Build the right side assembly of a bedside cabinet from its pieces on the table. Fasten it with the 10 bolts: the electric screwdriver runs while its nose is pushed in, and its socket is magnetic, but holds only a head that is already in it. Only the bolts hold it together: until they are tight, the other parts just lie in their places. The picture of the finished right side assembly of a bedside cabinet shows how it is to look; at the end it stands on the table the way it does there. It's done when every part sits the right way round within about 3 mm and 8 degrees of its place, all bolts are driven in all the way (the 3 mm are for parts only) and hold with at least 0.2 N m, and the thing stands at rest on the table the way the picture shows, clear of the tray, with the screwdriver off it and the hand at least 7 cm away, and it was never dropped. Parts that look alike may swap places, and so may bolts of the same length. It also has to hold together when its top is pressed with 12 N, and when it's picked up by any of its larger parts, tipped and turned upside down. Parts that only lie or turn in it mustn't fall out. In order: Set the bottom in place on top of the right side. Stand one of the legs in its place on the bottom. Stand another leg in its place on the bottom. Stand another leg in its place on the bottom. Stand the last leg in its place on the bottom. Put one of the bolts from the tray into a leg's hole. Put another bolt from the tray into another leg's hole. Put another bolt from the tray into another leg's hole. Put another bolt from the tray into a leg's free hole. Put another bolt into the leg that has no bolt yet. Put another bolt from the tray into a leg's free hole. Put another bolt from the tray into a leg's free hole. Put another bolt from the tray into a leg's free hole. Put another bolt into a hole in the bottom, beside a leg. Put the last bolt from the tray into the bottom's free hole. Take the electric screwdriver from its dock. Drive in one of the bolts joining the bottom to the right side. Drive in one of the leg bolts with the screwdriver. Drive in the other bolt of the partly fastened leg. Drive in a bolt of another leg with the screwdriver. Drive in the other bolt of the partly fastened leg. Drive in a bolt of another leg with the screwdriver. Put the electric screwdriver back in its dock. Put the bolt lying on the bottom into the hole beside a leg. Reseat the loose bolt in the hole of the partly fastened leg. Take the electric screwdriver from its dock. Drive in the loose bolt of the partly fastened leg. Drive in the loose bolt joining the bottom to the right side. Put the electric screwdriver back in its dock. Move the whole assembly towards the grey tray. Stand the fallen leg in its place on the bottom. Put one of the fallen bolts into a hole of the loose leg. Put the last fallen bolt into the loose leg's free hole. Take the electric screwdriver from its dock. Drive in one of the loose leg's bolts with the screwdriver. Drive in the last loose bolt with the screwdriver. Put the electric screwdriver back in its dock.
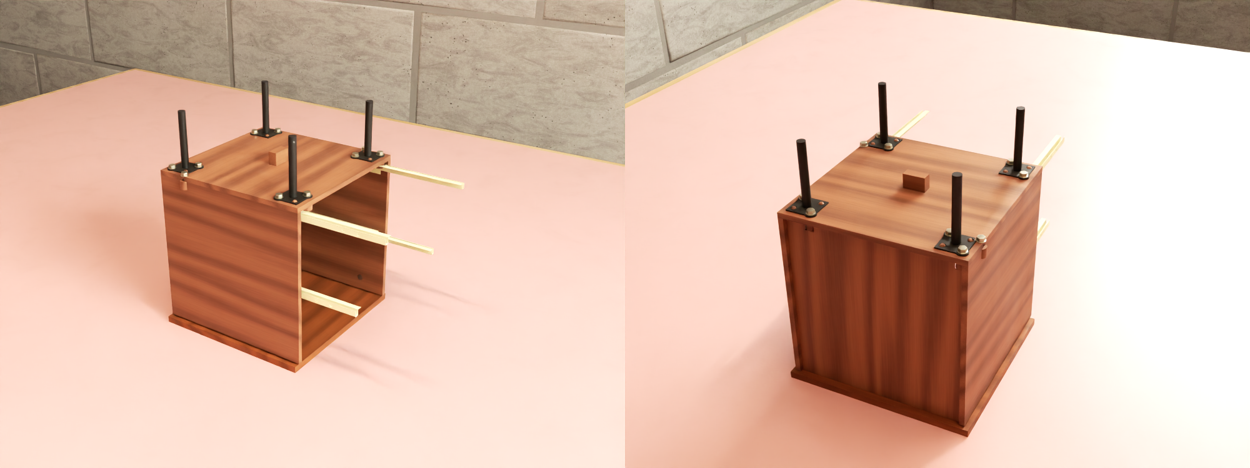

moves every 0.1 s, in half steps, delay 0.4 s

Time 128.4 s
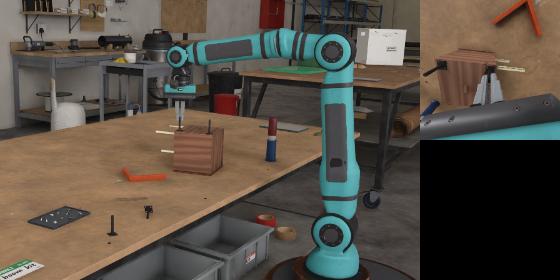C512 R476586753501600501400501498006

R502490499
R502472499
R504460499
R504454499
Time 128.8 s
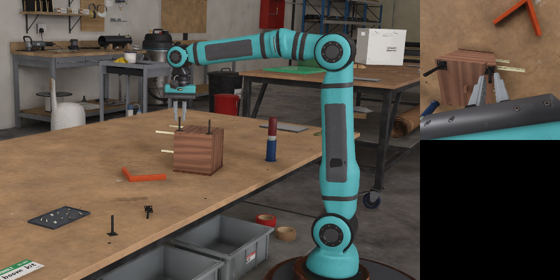C512 R476586753501600501400501498018

R503464497
R503478497
hold
hold
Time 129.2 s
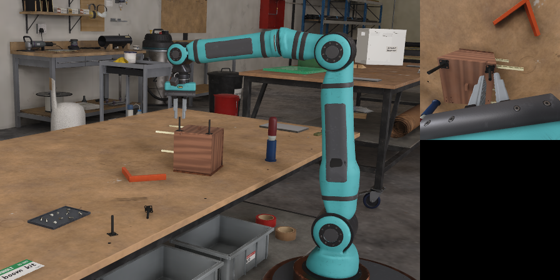C512 R476583753501600500400501498018

hold
hold
hold
hold
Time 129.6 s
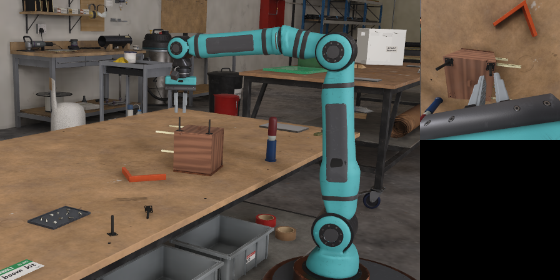C512 R476578752500600500400500498018

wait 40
R501498498502500499540
R501504481504500501540
R501514458511500501540
R498526426517500502537
R494536402521500501500
R489540389523500502500
R486542388525500501500
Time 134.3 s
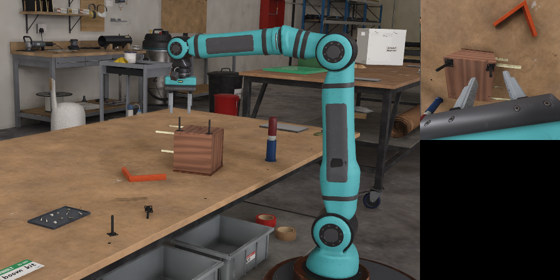C512 R476579751500600502400501498065

R488544387525500501500
R490544387523500502500
R494542386523500502500
R496540387523500502500
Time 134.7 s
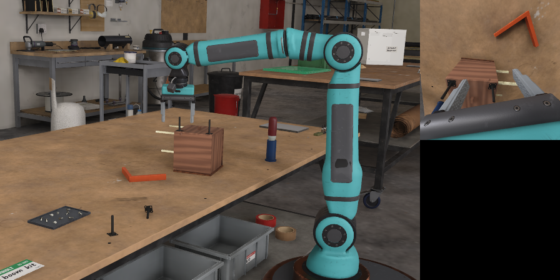C512 R474585735500599514400500498091

R496540385523500502500
R493544384523500502500
R493544382523500500500
R493544382525500499500
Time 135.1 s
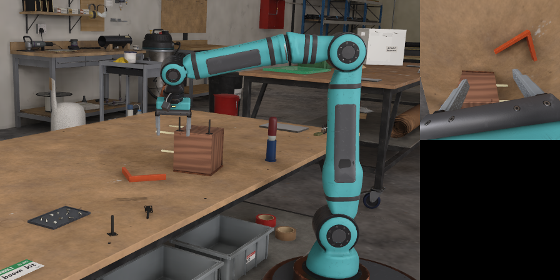C512 R472593715499596529400500498091

R493542384525500499500
R491542384523500502500
R491542384523500502500
R489542385523500502500
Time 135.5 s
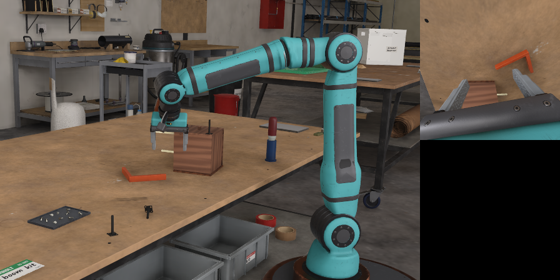C512 R470601695499590543400500498091

R491542384525500499500
R498542385525500499500
R500542384523500500500
R498540385523500502500
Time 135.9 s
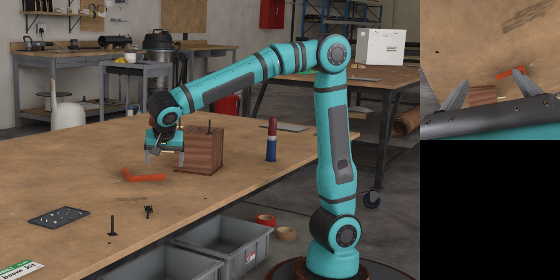C512 R468608674498582557400499498091

R494538388523500502500
R495540391523500500500
R496534410518500499500
R496526431515500500500
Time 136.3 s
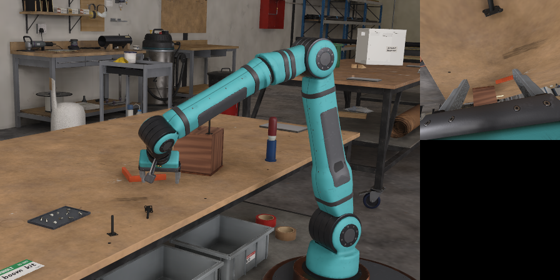C512 R467616654498573568400499498091

R497512459
hold
hold
R502498501500500500500
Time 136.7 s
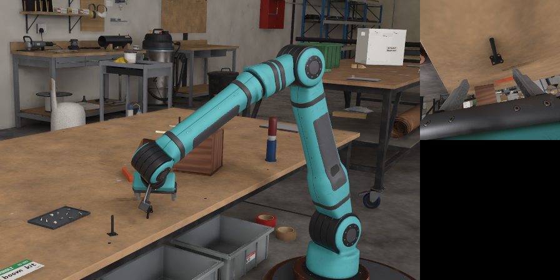C512 R466623636498563577400500498091

hold
hold
hold
hold
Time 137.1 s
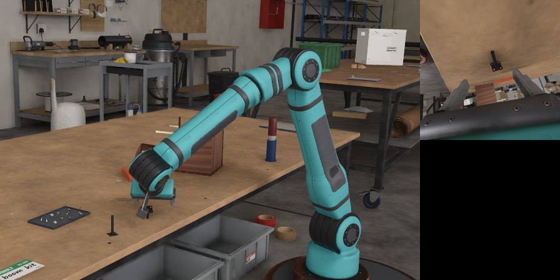C512 R465624632498562579400499498091

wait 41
R499498498500500500460
R492504488500498500460
R483514476500496500460
R479518468500494500479
R480518470
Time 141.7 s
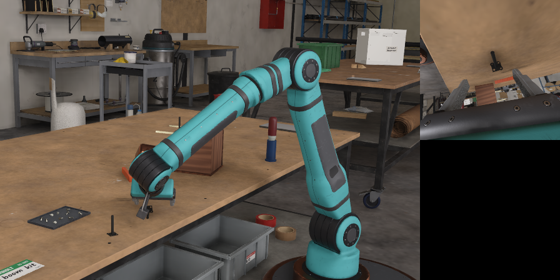C512 R465624632498561579400499498091

R487516483
R494516491498498501500
R500514500
R502512501
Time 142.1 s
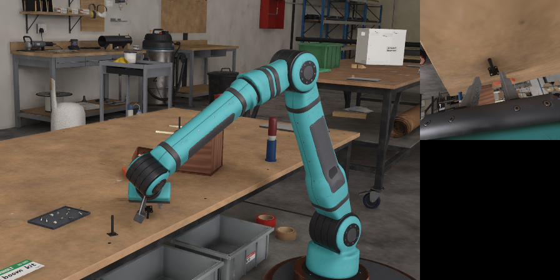C512 R463626629497561579400500496036

R502508501500500500500
R502506501
hold
hold
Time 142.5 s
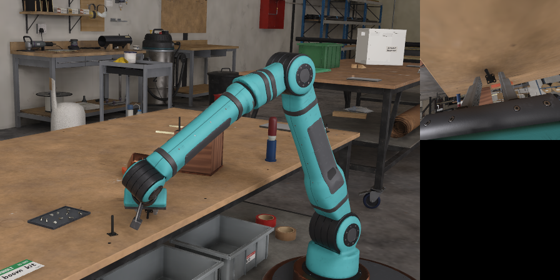C512 R461630627496562579400500495036

hold
hold
hold
hold
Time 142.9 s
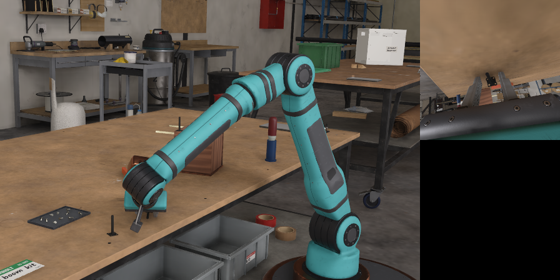C512 R461631627496562579400500495036

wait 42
R502498499500500500464
hold
hold
hold
hold
hold
hold
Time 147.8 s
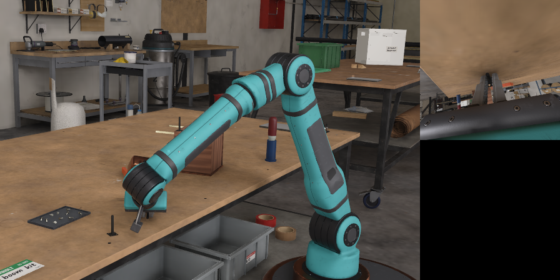C512 R461631627496562579400500495006

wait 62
R502496501
R502482499494500500500
R504458499485500500500
R507426504472504503500
R515400517463510510500
R519388532459518515500
R523388546460526519500
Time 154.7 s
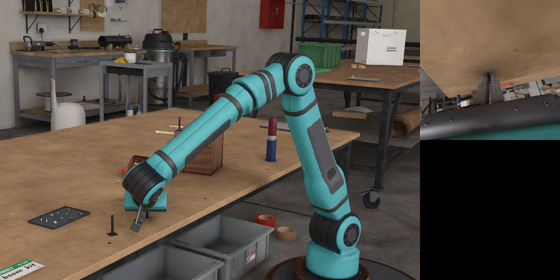C512 R461630627496563578400500495006

R526392557462530519500
R528392565463534518500
R532390572463534516500
R534390572463536516500
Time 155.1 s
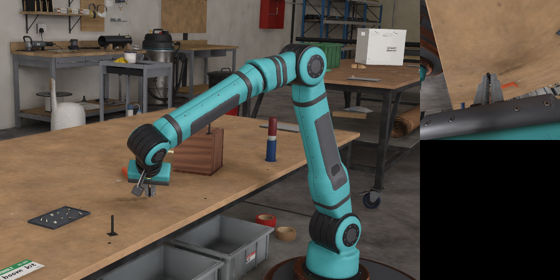C512 R463614630496578563400494502006

R534392572464536514500
R532394570464538512500
R530392571465538509500
R534392574467540507500
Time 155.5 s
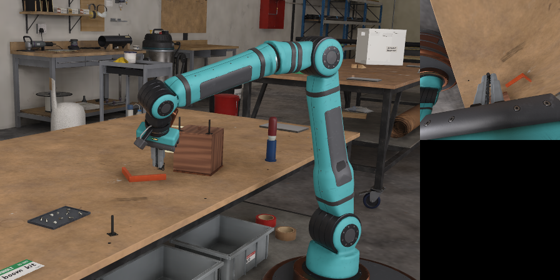C512 R467596641498590545404486524006

R536398579469542506500
R538410587472544505500
R539426599476544504500
R545436606480544503500
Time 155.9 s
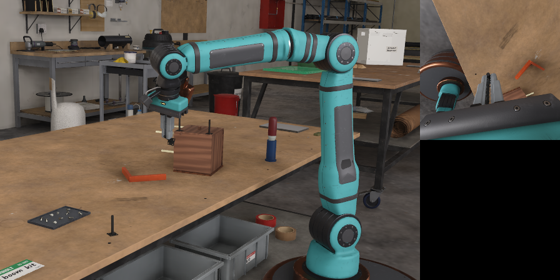C512 R473578653499597524413487548006

R549448613484544502500
R550456617488544501500
R550466621494542500500
R548476622496540499500
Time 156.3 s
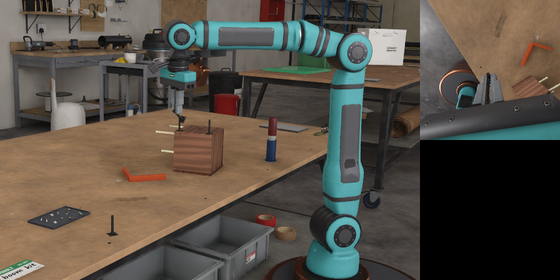C512 R479563668500600508429494571006

R548488624500540500500
R551498625503540503500
R551506627504542507500
R554514628506542513500
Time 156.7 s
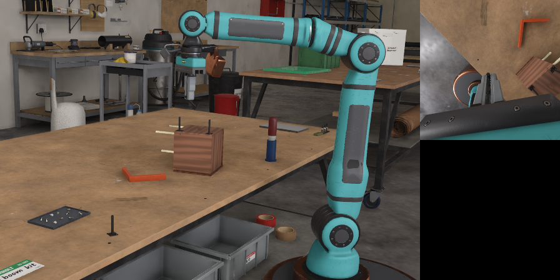C512 R487556689500600500450500587006

R550522631508540521500
R546530632509540526500
R540534632511540534500
R535538629511542541500
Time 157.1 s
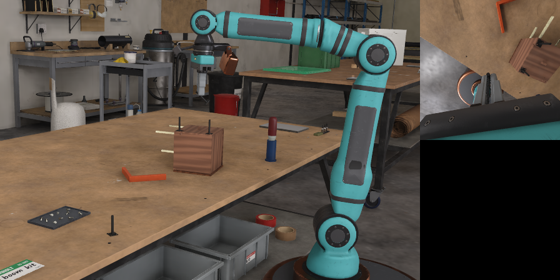C512 R496556710497600500473499596006

R532540626511540549500
R531542622511538557500
R531544622510538561500
R534546619509536564500
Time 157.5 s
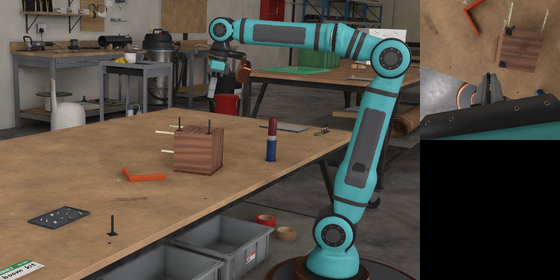C512 R504561733482598506497493600006

R532552611506532561500
R529560598505528555500
R521566571502520539500
R515566541502512522500
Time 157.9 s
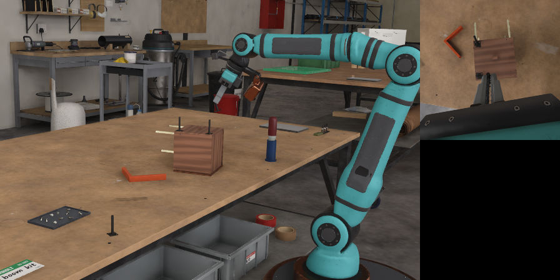C512 R509568754453587518523492597006

R509550516
R505530503
hold
R502502499500500500500
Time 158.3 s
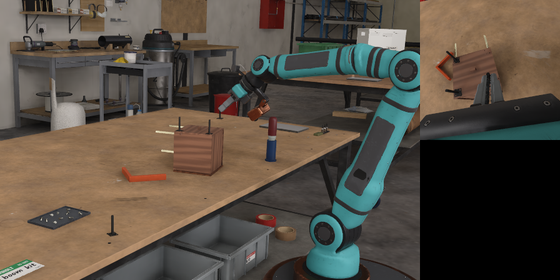C512 R514578770433569528538500592006

R502498499
hold
hold
hold
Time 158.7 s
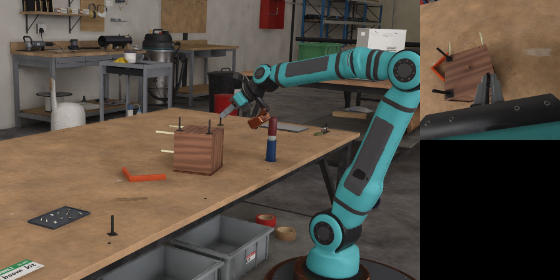C512 R514584771432568529539500592006

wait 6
R499500498
R497504497
R495508495
R495508495
R497508497
R499508496
R501508498
R502506499
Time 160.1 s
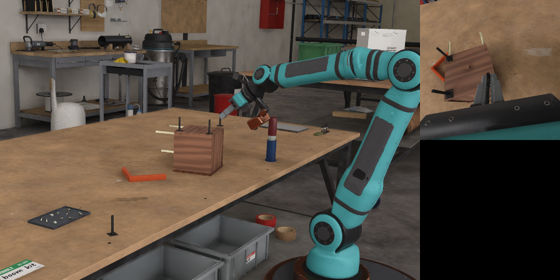C512 R514585771432568529539500592006

R502506499
R502508499
R502498499500500500500
hold
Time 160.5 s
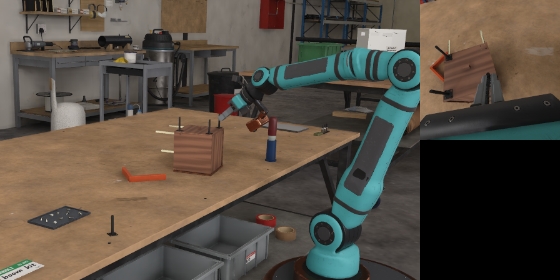C512 R513586770432568529539500592006

hold
hold
hold
hold
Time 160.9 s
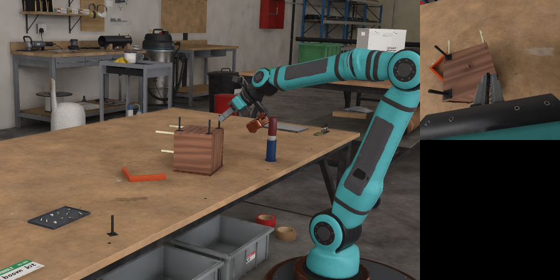C512 R513587770432567529539500592006

hold
R502498499500500500514
R502498499500500500512
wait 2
R507496496
R522492490
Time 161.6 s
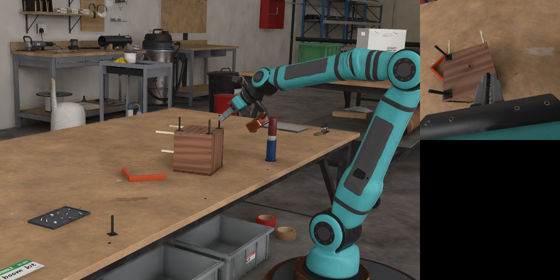C512 R513587770432567529539500592006

R538488486
R545484482
R539486485
R524490489
R512494497
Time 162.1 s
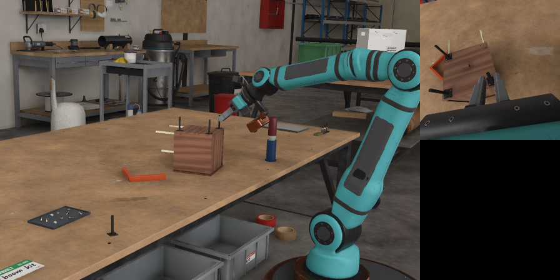C512 R514586770432567529539500592018

hold
hold
hold
hold
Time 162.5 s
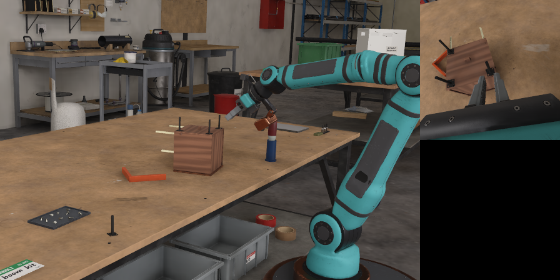C512 R521584767432567529539500592018

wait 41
R502498499500500500540
R497498488505494496540
R491498474514486490540
R480498449524472483540
R471496431535460476525
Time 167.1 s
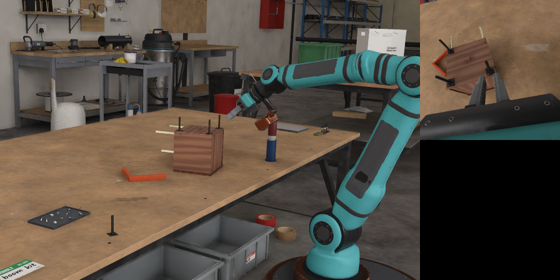C512 R521584767432567529539500592018

R462494415540452472500
R461490409542448472500
R462488407542446472500
R464486406540444471500
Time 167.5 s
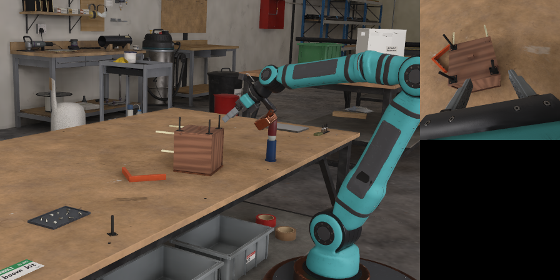C512 R519584764433569529533492594086

R466488406540444471500
R465490408538444471500
R465490408538442473500
R463488411536442472500
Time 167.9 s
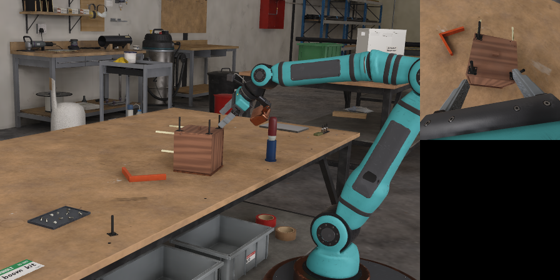C512 R513583749437573527501465594090

R463488411536440472500
R461490409534440472500
R458492408532438475500
R460492407532438475500
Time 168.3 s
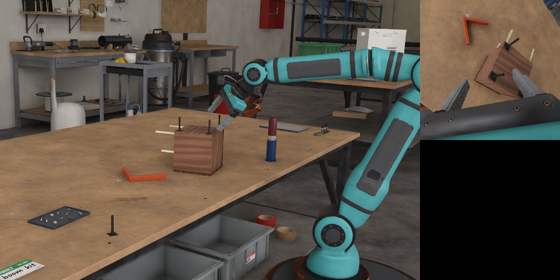C512 R506581733442578525464448577090

R461492409532438475500
R463492409530438473500
R463492409528436474500
R465496408528436474500
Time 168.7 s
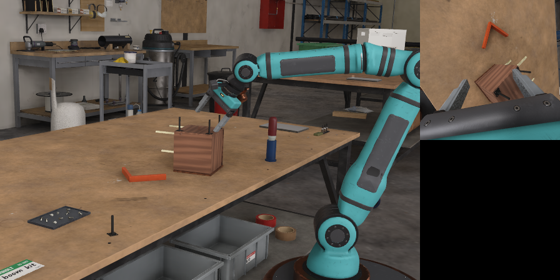C512 R499579717447582523432443546090

R465500408527434476500
R465502408527434476500
R463506409525434477500
R463508409525434477500
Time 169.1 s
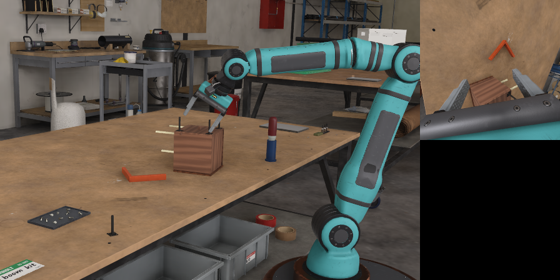C512 R492578702453586521413451506090

R463512411523434477500
R466512412521434478500
R466516414521432478500
R469516415519432480500
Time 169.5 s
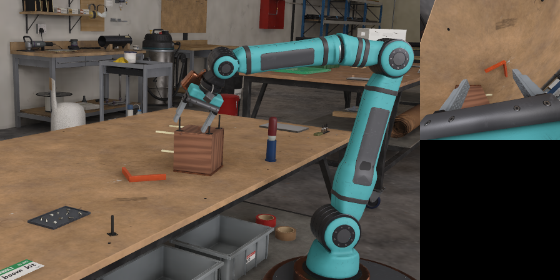C512 R486578686458589518413466464090

R467518416519430480500
R467518416518432481500
R465524416517430479500
R466530414515432479500
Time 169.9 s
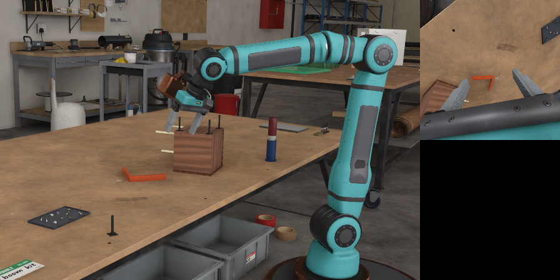C512 R479581671464592516431485429090

R469536415514430482500
R471538415514430482500
R471536417512430482500
R470536413512430482500
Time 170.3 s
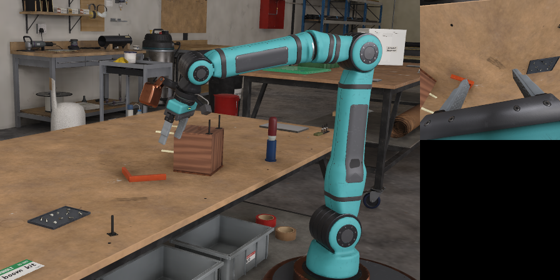C512 R473585656470594513465502406090

R470536413510430483500
R470536411508428483500
R468536413506428484500
R467534416507428486500
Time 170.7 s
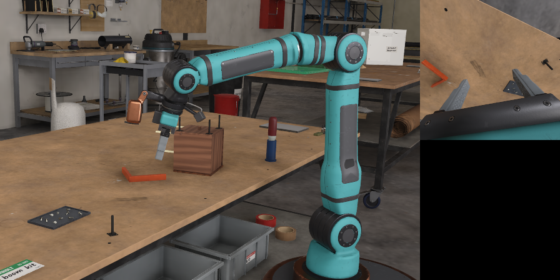C512 R467591641476596511508513401090

R465534416507428486500
R464534414505428486500
R464534414502428485500
R466532414502428485500
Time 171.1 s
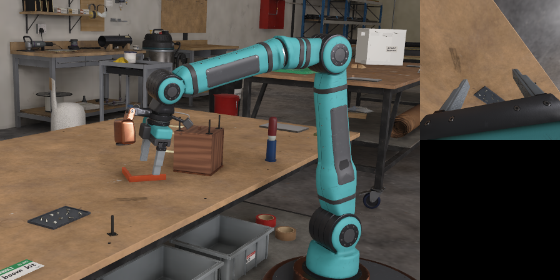C512 R461598626482598508550516415090

R467532418501428487500
R469534415501428487500
R469536417499428488500
R470536419499428488500
